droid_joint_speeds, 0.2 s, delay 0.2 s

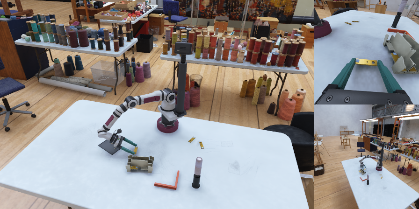R joints -1 78 57 -10 122 -16, 349 132 28, -70 50 -50, 59 81 -1, 67. Camera 774 1251 1174, -40 -73 -55, -88 48 0

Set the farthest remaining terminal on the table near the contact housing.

[0.00, 0.03, -0.01, 0.01, -0.02, 0.00, 0.26]
